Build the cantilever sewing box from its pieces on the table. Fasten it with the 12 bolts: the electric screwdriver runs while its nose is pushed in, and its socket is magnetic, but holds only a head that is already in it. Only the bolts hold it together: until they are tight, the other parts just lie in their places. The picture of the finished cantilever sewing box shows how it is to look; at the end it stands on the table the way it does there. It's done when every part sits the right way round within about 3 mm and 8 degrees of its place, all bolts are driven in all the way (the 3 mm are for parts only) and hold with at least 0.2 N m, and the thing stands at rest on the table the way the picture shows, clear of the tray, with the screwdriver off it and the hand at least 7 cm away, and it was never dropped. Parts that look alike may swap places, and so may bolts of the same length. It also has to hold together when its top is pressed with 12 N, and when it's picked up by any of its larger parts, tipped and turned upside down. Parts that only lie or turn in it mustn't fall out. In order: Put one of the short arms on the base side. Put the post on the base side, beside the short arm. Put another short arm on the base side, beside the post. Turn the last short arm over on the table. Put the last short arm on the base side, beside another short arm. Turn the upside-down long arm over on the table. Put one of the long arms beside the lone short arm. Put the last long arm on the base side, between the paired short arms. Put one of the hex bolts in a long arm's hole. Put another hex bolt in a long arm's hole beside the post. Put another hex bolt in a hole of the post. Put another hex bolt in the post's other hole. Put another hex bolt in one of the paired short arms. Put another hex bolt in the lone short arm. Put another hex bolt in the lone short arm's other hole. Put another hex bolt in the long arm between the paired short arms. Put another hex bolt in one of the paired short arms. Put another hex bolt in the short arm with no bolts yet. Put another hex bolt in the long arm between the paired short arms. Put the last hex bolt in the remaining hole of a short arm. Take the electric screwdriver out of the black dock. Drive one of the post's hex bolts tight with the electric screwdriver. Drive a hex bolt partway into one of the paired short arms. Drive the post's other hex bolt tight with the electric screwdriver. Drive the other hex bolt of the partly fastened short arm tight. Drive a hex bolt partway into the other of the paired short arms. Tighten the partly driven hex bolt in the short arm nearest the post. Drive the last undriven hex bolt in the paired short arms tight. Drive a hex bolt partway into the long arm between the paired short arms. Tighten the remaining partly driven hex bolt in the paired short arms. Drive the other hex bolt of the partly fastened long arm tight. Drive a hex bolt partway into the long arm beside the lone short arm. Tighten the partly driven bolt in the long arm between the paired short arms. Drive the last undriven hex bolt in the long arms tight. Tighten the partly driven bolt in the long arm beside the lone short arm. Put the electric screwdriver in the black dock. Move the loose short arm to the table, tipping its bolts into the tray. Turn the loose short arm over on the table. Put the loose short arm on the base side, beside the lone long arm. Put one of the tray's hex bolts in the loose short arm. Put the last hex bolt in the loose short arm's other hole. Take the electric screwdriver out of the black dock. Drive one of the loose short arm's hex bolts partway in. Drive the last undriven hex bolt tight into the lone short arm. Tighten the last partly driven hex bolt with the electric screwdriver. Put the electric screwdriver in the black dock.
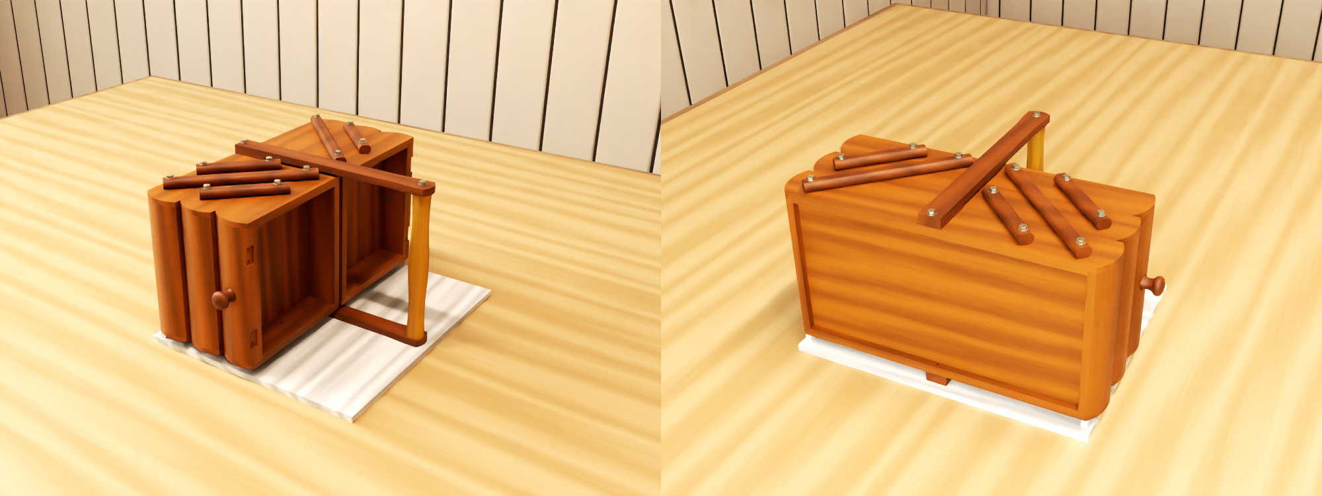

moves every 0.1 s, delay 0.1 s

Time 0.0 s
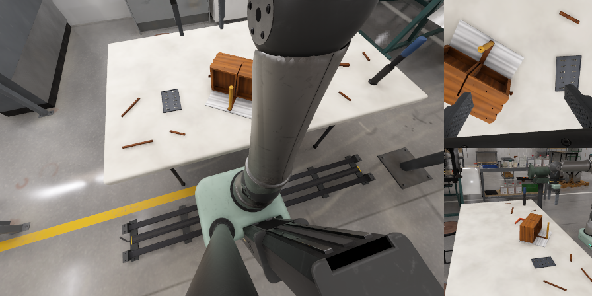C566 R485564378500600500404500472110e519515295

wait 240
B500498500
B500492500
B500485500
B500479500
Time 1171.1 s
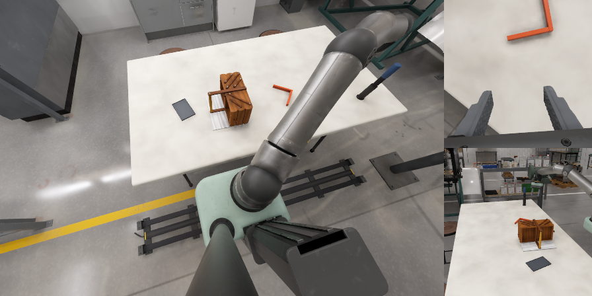C566 R632629403477597512549501587060e576559341

R500532500e499536498
R499531499e499537496
R499527499e499536494
R500523500e499534493
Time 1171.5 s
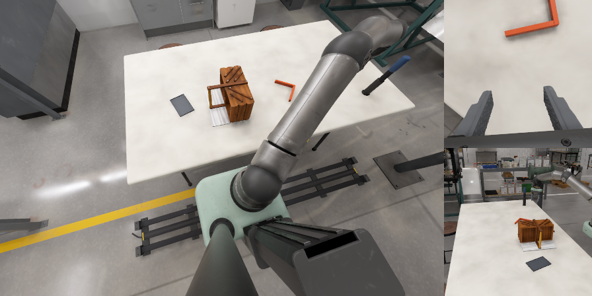C566 R633634403477596512549501587060e576560342

R500518500e499530493
R499511499e499523493
Re499514494
hold
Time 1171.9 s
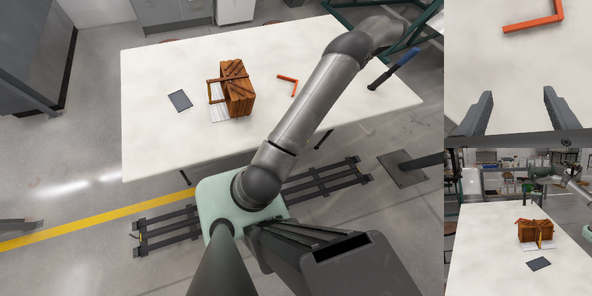C566 R632629403477597512549501587060e576558340

R500500500
hold
hold
hold
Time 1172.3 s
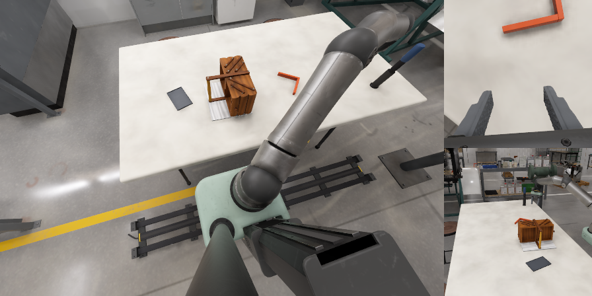C566 R632628403477597512549500587060e576557340

hold
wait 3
R500500500500500500540
R498497499500498500540
R494492499500494500532
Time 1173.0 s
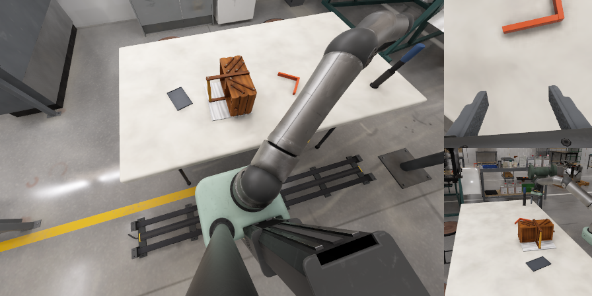C566 R632628403477597512548500588100e576557340

R489490498500488499500
R484490496500482499500
R479490495499477499500
R477489495499473499500
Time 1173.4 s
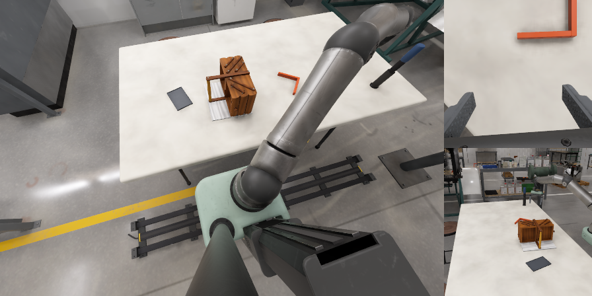C566 R624623401476597504519500598104e572553339

R474490494499471499500
R474491493500470499500
R473491493500469499500
R473492494500469499500
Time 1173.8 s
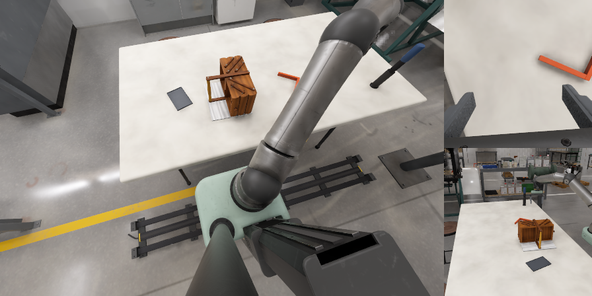C566 R614619399478597495479500598104e565546337

R473493495500469498500
R473493495500469498500
R473493495500469499500
R474494494501469499500
